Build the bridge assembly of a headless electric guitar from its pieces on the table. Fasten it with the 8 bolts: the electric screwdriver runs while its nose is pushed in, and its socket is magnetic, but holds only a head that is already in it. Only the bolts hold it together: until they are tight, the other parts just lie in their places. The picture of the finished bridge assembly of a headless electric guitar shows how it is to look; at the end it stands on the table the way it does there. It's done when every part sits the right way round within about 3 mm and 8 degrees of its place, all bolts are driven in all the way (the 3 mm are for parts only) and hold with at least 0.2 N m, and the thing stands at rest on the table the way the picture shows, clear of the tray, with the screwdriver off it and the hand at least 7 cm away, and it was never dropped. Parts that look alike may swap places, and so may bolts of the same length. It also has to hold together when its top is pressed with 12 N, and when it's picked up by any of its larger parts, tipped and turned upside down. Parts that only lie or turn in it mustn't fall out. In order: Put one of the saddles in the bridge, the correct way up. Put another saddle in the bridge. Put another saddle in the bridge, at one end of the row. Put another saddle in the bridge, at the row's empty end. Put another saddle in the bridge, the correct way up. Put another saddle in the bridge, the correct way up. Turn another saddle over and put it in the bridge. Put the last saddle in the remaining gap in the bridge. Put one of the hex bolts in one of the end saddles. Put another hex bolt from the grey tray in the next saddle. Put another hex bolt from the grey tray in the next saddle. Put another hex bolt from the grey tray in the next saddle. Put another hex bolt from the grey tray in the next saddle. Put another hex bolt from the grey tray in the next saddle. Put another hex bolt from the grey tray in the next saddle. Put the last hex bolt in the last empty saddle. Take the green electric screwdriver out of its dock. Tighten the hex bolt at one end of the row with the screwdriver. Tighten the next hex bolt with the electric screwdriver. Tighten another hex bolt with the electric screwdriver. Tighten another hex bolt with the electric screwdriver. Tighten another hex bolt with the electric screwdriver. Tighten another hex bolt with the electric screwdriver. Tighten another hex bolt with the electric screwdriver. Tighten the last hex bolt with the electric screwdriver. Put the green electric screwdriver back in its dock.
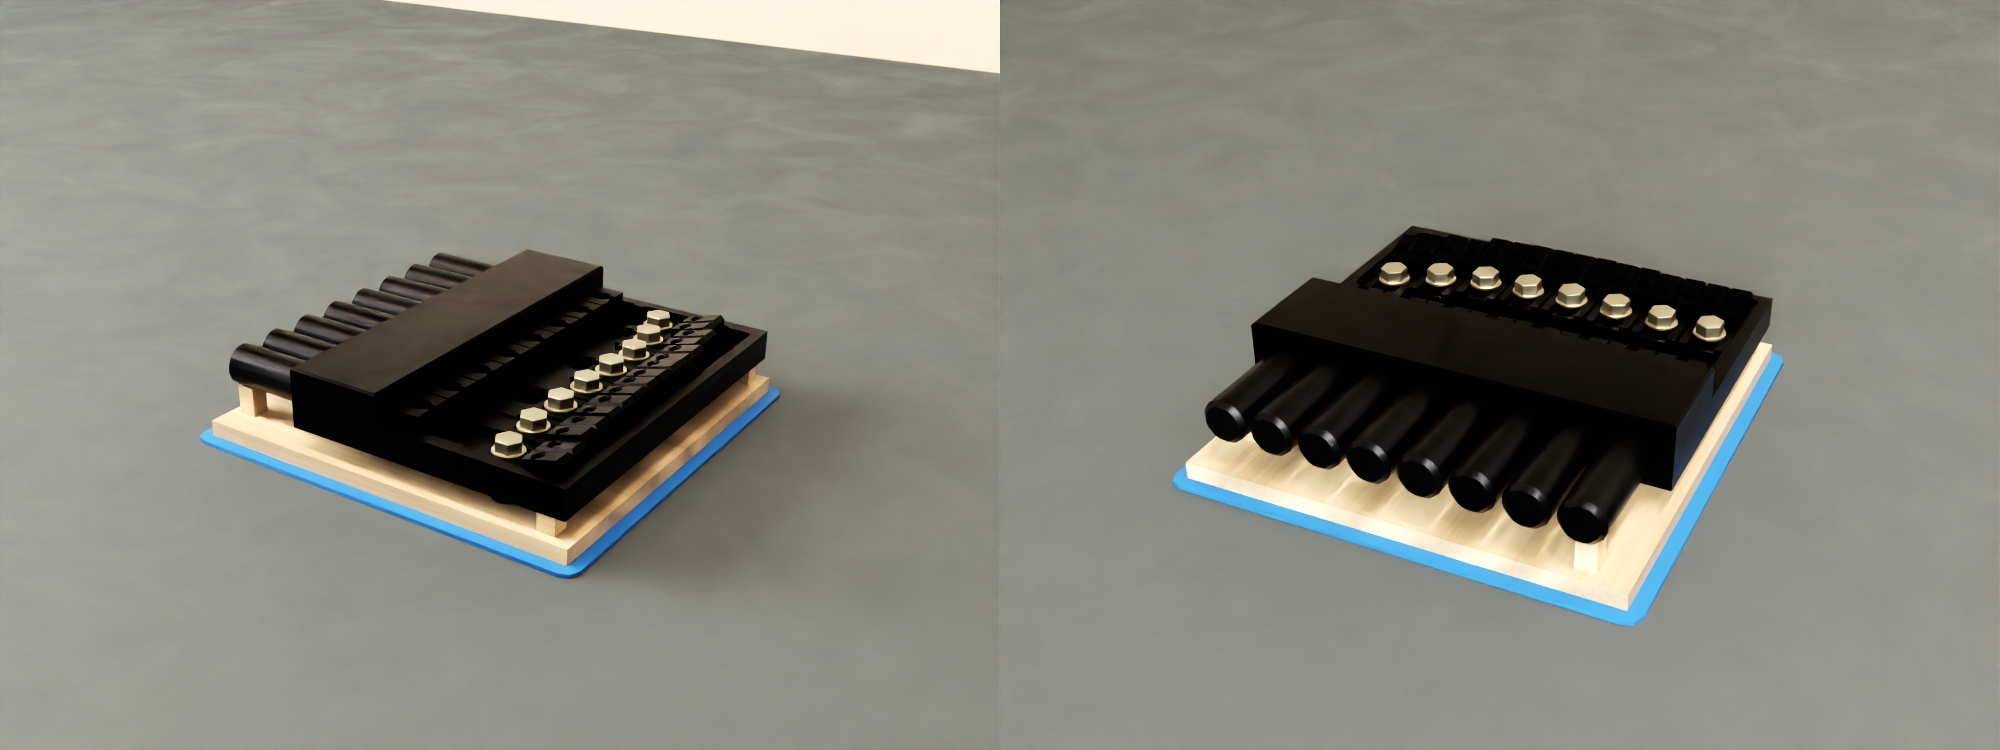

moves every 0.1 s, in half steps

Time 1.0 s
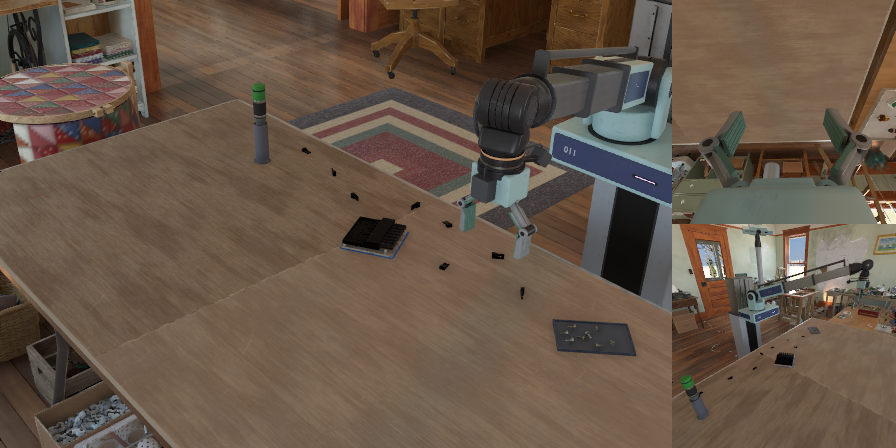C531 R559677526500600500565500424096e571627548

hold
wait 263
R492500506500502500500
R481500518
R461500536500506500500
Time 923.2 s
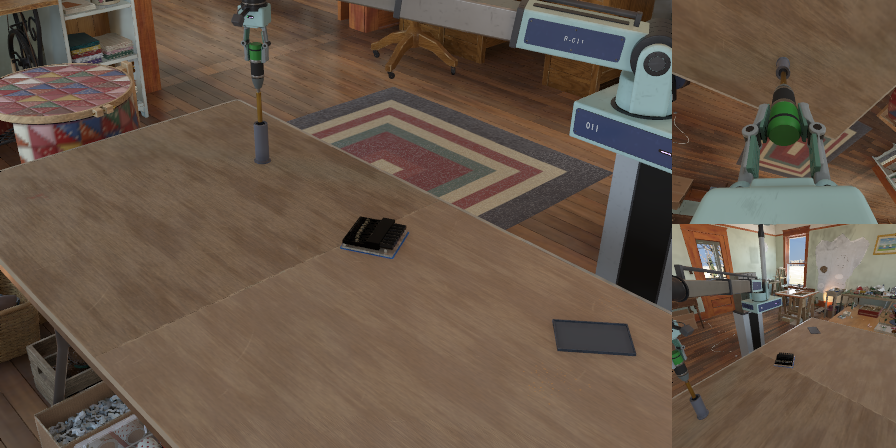C531 R444689782499600501406499533035e468635773

R500508498
R500520498
R500532498
R500548500
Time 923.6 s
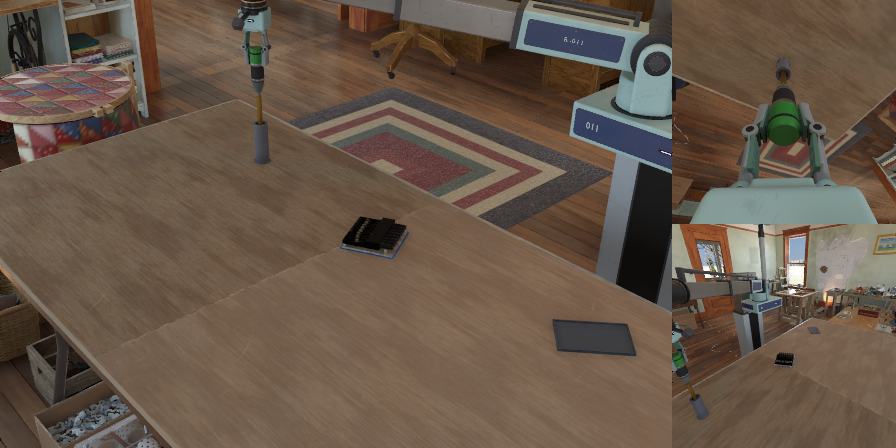C531 R444691781499600500406499533035e468638773

R502564500
R502574500
R502580500
R500574500
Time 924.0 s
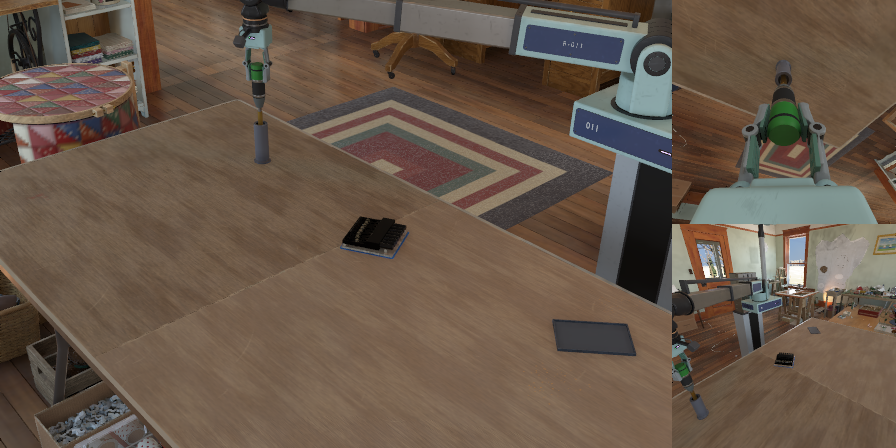C531 R444704781499600501406499533035e469649773

R502566500
R500552500
R500540500
R500526500
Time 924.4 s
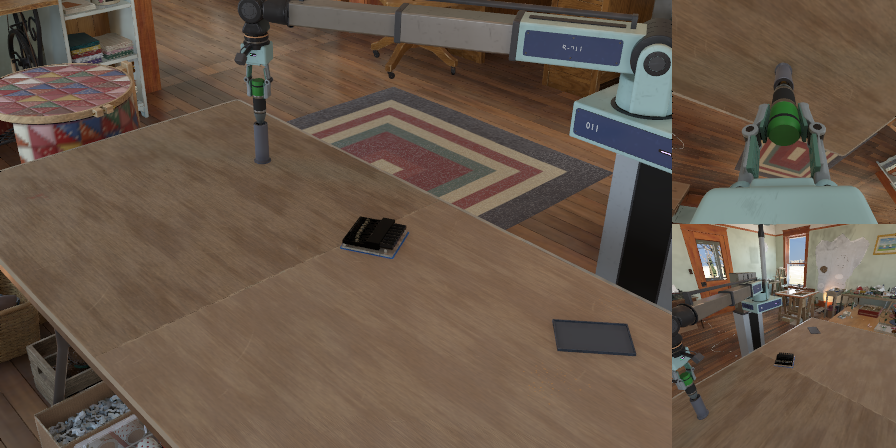C531 R444715782499600500406499533035e469658773

R500514500
R500506500
hold
hold
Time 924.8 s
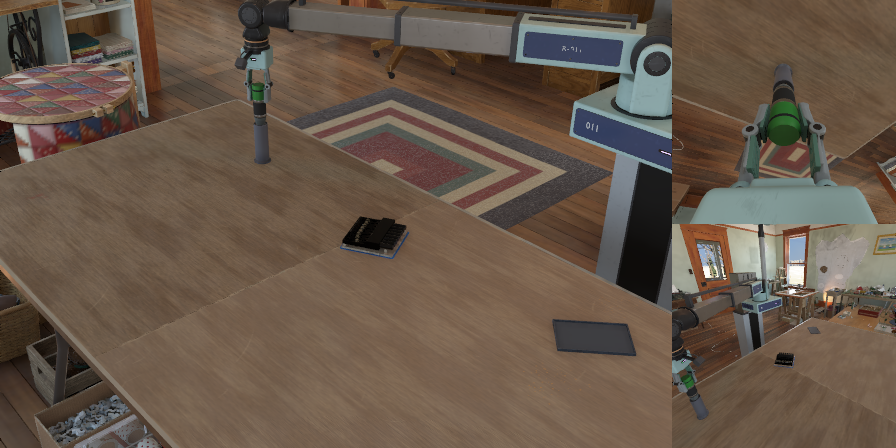C531 R444717781499600500406499533035e468660773

hold
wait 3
R500500500500500500521
hold
hold
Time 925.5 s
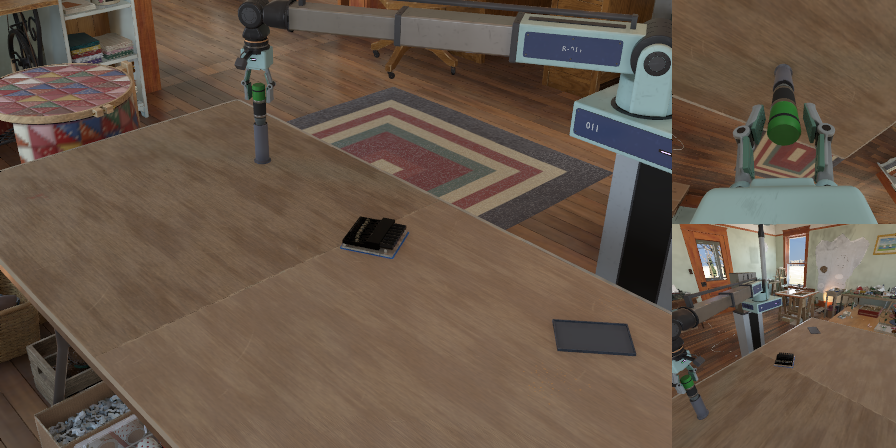C531 R444717782500600500406499533050e468660773

hold
R500500500
R502490500
R502478500
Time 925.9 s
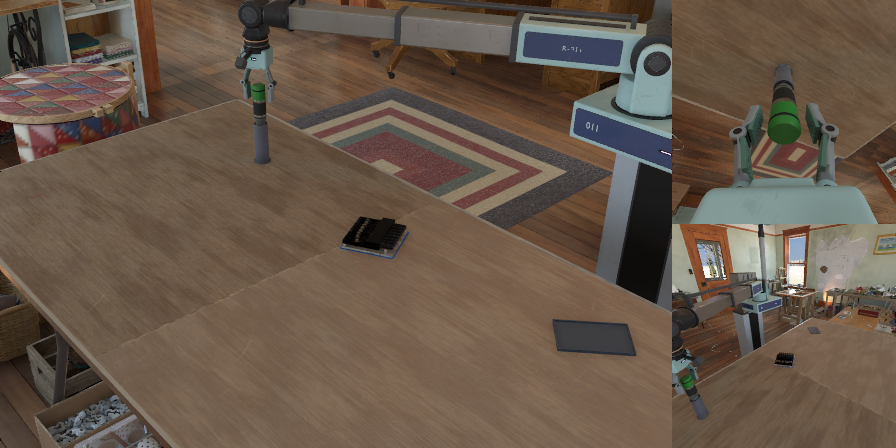C531 R444716782500600500406499533056e468660773

R502456500
R500438500
R500426500
R500426500
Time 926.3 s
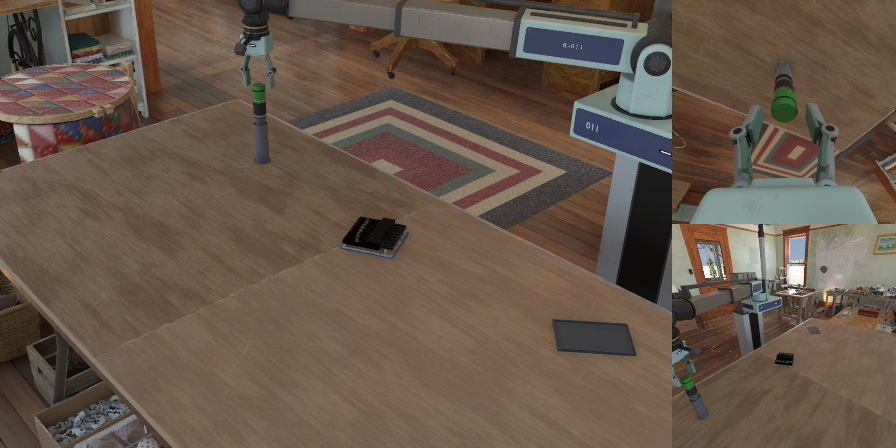C531 R445706782499600500406499533056e469652773

R500438500
R500454498
R500474498
hold
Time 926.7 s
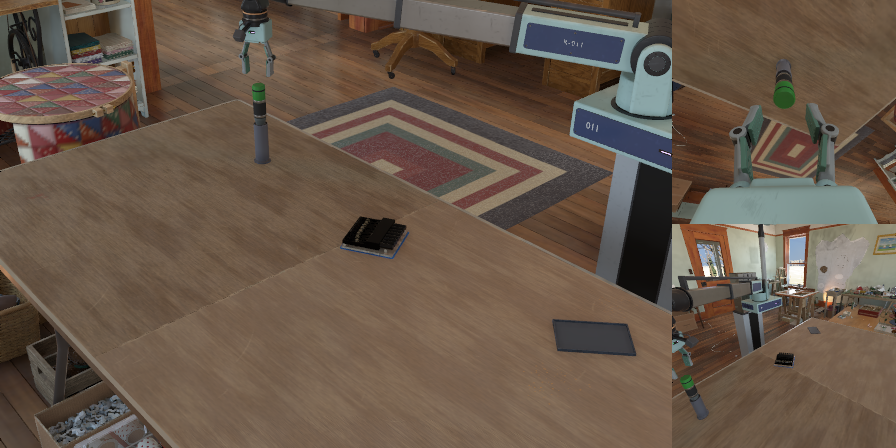C531 R445699781499600500406499533056e469644773

hold
hold
hold
hold
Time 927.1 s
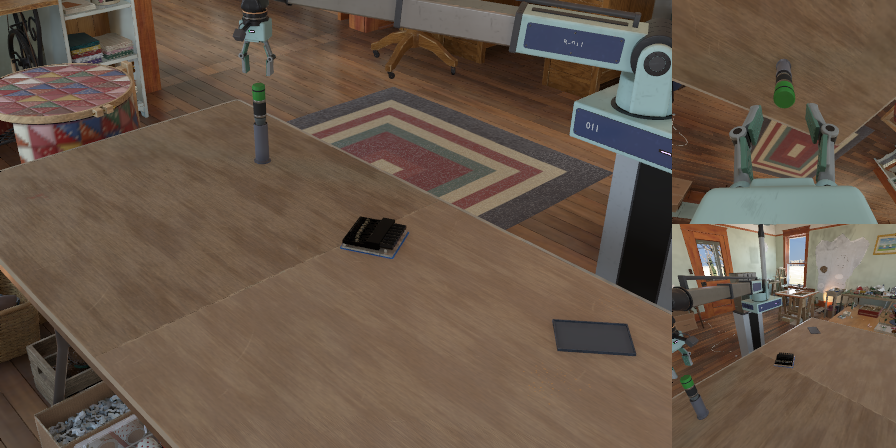C531 R445698781499600500406499533056e469643773

hold
hold
hold
hold
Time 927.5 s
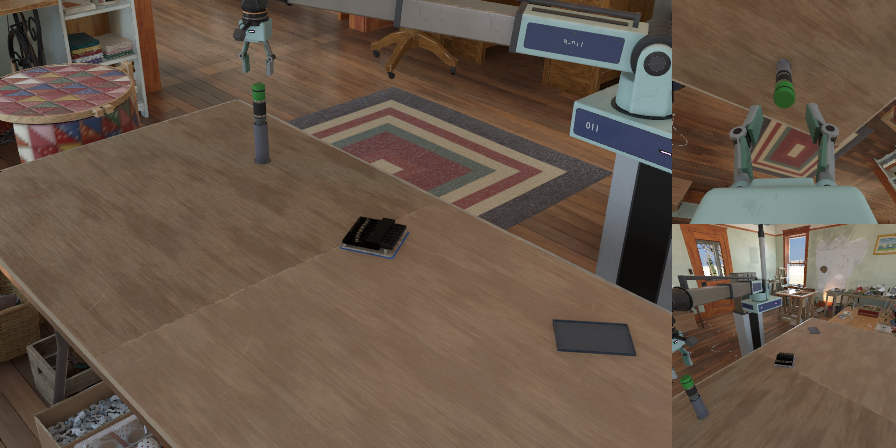C531 R445698781500600500406499533056e469643773

done
